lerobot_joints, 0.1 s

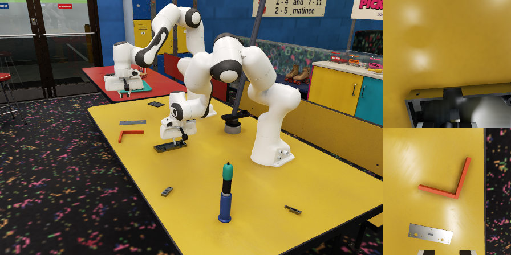R joints 35 4 -23 128 3 48 -72, 580 -239 240, 0 1 -100, 99 -12 0, 24. L joints -14 45 52 135 -69 37 -183, 374 20 19, -2 1 -100, 99 -10 -2, 25. Camera 1015 1326 711, -45 -81 -39, -88 48 1
{"right_j1.pos": 35.4, "right_j2.pos": 4.5, "right_j3.pos": -22.6, "right_j4.pos": 127.9, "right_j5.pos": 2.7, "right_j6.pos": 48.0, "right_j7.pos": -71.9, "right_grip.pos": 29, "left_j1.pos": -14.2, "left_j2.pos": 45.3, "left_j3.pos": 52.1, "left_j4.pos": 134.9, "left_j5.pos": -68.9, "left_j6.pos": 36.8, "left_j7.pos": -182.6, "left_grip.pos": 31}

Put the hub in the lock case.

{"right_j1.pos": 35.4, "right_j2.pos": 4.5, "right_j3.pos": -22.6, "right_j4.pos": 127.9, "right_j5.pos": 2.7, "right_j6.pos": 48.0, "right_j7.pos": -71.9, "right_grip.pos": 29, "left_j1.pos": -13.9, "left_j2.pos": 45.5, "left_j3.pos": 52.0, "left_j4.pos": 134.7, "left_j5.pos": -69.1, "left_j6.pos": 36.8, "left_j7.pos": -182.5, "left_grip.pos": 50}
